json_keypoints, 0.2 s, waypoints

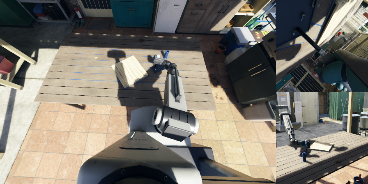R 720 10 124, 99 16 -5, -16 97 -18, 0, tips 35 65 102, 18 32 74, 5 29 74, -8 26 68, -19 28 68. Base. Camera 10 173 884, 36 1 -93, 3 -100 0
{"arm": {"points": [601.7, -8.8, 129.7, 721.7, 0.4, 125.4, 718.4, 19.7, 121.7], "thumb": [35.4, 65.3, 101.8], "index": [18.4, 31.9, 74.5], "middle": [5.1, 29.1, 73.9], "ring": [-8.2, 26.1, 68.3], "little": [-19.4, 27.5, 67.9]}, "base": [0.0, 0.0, 0.000]}

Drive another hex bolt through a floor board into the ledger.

{"arm": {"points": [600.8, -7.1, 138.5, 720.7, 2.0, 134.1, 717.5, 21.4, 130.4], "thumb": [34.3, 68.3, 100.6], "index": [19.6, 31.8, 74.0], "middle": [5.2, 29.1, 73.8], "ring": [-8.3, 27.1, 56.3], "little": [-17.8, 28.5, 48.0]}, "base": [-0.1, 0.2, 0.000]}
